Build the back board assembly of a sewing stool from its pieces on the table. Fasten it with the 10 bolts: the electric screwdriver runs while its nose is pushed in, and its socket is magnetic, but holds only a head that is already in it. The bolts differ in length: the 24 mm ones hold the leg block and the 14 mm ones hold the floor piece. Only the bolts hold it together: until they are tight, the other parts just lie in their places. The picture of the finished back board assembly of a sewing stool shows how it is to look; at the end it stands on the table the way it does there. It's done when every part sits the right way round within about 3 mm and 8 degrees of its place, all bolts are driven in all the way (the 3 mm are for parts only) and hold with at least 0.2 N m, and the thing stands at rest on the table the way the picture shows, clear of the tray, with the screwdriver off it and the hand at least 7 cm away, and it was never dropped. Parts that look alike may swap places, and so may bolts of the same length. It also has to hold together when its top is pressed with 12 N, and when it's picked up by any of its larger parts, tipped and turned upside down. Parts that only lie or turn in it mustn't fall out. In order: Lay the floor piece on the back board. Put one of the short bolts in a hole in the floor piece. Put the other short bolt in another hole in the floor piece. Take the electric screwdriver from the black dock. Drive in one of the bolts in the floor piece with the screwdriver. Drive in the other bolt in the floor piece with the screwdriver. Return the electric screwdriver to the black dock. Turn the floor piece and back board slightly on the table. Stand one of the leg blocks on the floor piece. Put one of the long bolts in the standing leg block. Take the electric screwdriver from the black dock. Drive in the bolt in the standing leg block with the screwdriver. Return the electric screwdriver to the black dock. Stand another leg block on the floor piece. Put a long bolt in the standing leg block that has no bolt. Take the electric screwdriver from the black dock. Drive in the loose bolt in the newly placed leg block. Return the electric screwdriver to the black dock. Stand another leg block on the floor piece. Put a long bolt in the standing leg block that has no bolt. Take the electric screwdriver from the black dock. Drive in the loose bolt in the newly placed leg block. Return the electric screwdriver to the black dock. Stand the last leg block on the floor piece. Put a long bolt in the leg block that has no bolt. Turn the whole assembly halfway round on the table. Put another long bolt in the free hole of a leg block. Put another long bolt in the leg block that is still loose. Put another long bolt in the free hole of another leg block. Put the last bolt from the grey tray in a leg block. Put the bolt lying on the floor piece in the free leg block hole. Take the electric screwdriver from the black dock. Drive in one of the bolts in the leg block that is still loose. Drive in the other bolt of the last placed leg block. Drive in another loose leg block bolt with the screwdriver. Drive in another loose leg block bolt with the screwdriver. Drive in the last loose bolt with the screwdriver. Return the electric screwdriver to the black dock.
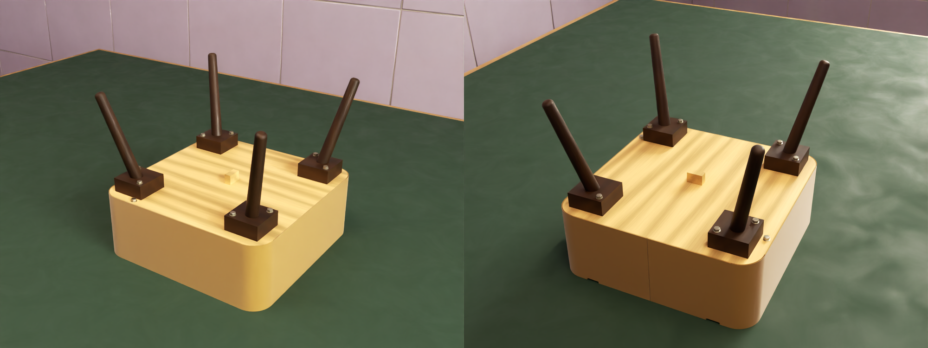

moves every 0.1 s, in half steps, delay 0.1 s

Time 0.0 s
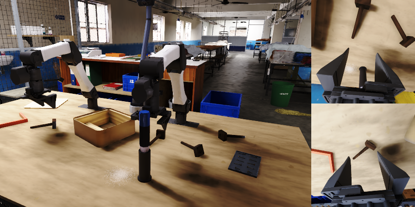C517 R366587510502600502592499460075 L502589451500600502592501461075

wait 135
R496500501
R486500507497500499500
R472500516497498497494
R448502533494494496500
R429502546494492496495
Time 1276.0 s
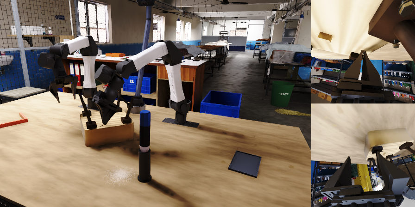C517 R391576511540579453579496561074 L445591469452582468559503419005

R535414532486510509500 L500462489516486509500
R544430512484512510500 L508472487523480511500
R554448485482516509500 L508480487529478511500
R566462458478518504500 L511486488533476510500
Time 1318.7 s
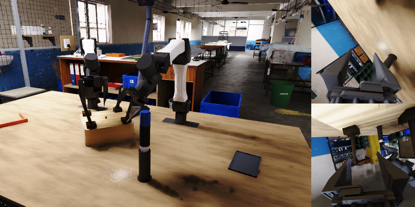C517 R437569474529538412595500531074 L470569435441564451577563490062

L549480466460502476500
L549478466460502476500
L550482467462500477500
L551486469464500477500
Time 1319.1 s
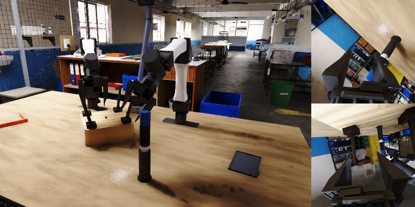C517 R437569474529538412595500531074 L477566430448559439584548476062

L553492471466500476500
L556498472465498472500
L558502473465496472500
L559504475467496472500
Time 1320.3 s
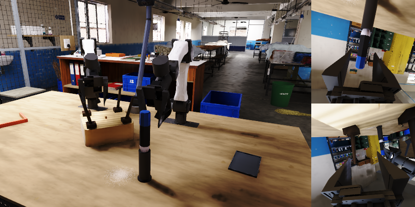C517 R437569474529538412595500531074 L496569414469543415594500466062

hold
hold
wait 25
L504490488496498499497
L504490486
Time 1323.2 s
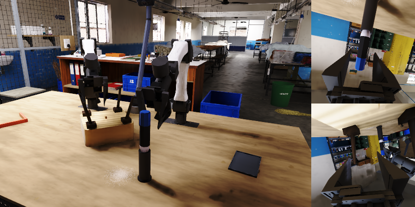C517 R437569474529538412595500531074 L495569414469543415594500466062

L502492482496500499493
L500494475
L497494467496500499496
L496494463
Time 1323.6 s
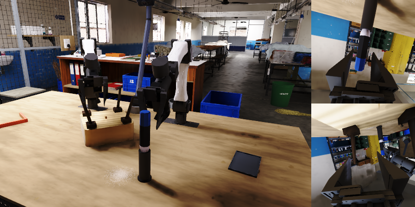C517 R437569474529538412595500531074 L495569412469542415594500466048

L495494462
L495496462496502499500
L494498464
L495500468
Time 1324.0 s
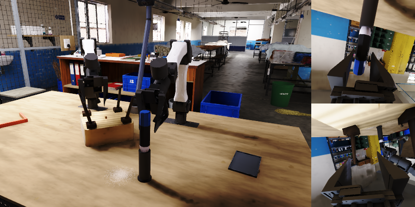C517 R437569474529538412595500531074 L494570406469542414594499466048

L494500470497500499503
L495498474
L495498480498502501496
L497498486
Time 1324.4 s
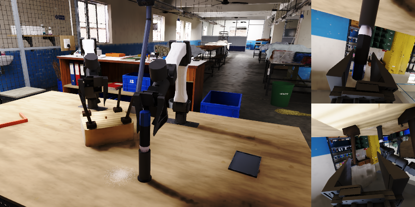C517 R437569474529538412595500531074 L493570402469542414594500466046

hold
L500496489497500499500
hold
hold
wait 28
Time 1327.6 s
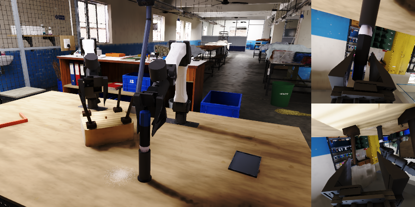C517 R437569474529538412595500531074 L493570402469541415594500465046

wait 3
L501498491497500499460
L501498491497500499460
L504498492497500499466
hold
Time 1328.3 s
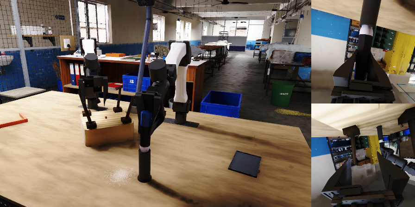C517 R437570474529538412595500531074 L492570402468541415594500465034

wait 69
R499506498502500499495 L504494492
R501510497506502500500 L501470491492498501500
R506514500511502500483 L500440489484498503500
R508522499520504502500 L499412485479498505500
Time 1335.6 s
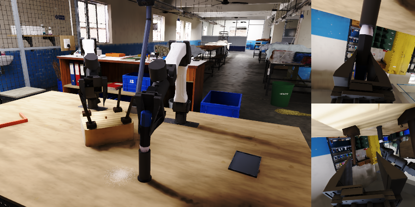C517 R437570474529539413595499531069 L492570402468541415594500465034

R513526500527504503476 L496388482473498507500
R516532503534506505500 L497368484
R515536507538508506479 L495356485472500506500
R513536512539508508500 L492352484472500506500
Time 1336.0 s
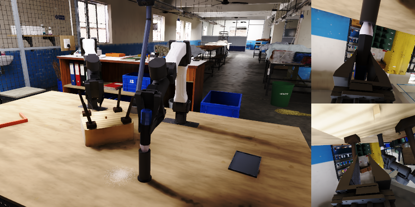C517 R439575474526553419596496529028 L492567402468542415594499465034

R510534518539508509490 L489350481472500506500
R508532523538510510500 L490344482472498506500
R507528525538510512500 L488342483472500504500
R505526526536510511500 L488348485
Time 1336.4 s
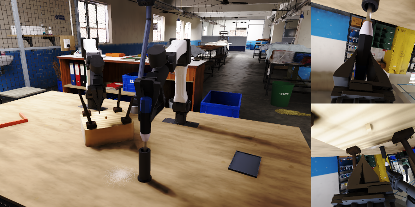C517 R441581478520572434597495523000 L492557402469543415594498465034

R504524522531508510500 L486358490
R503524514522506509500 L477366508474504505500
R503526503515504507500 L464374530474508505500
R500530494 L445398554477512508500
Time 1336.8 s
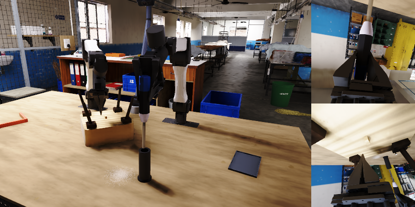C517 R441586482512585449598497517000 L489540404469540414593496464034

R494532489505502502500 L436412576480516509500
R496526489 L433410587479520512500
R497520492 L439408592477520512500
L443414592477520514500
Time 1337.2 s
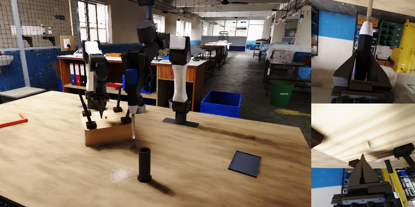C517 R441589481511587451599497517000 L479539416461543419589496455034

L445426596479520514500
L448436599482522515500
L453440601484522514500
L459440606484522514500
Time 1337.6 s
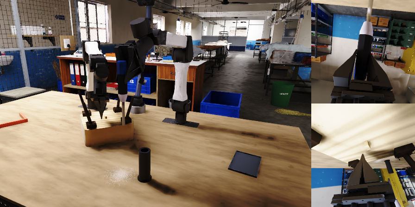C517 R441589481511587451599497517000 L469535434449541425582496443034

L462440609484522514500
L469444611484524516500
L475448609485524518500
L484454599487522517500
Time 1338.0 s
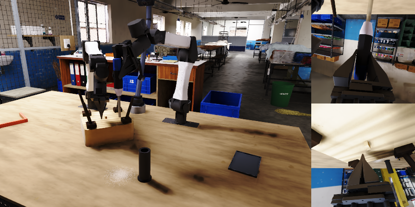C517 R441589481511587451599497517000 L462536455437542434571496430034

L488458587487520517500
L494460561486516520500
L497460535484512521500
L501460508
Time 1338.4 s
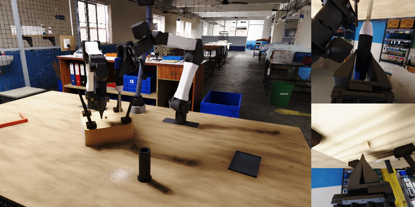C517 R441589481511587451599497517000 L461538473428541445560497420034

L503458490484500521500
L499454485
L498448484
hold
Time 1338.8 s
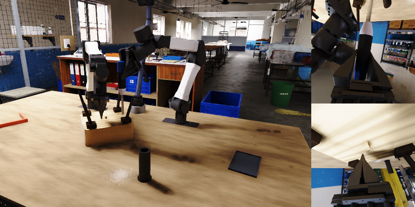C517 R441589481511587451599497517000 L463541474427542445559497419034

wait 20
L488438491
hold
L490438491
hold
hold
hold
hold
hold
hold
hold
hold
hold
hold
hold
hold
hold
hold
hold
hold
hold
hold
R497512497
hold
hold
hold
